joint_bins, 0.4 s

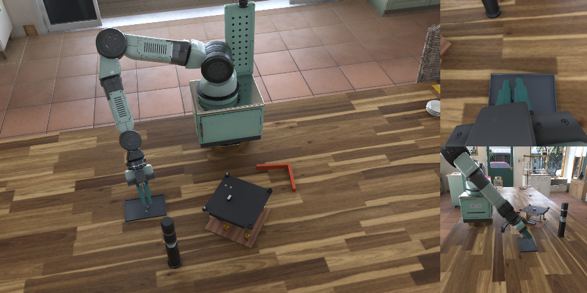R joints 98 69 41 119 -4 -2 -86, 315 -348 51, 61 11 -79, 17 -98 0, 10. Camera 1272 -223 1213, -71 11 -70, 18 98 -3

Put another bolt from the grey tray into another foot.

127 131 126 127 126 124 127 28
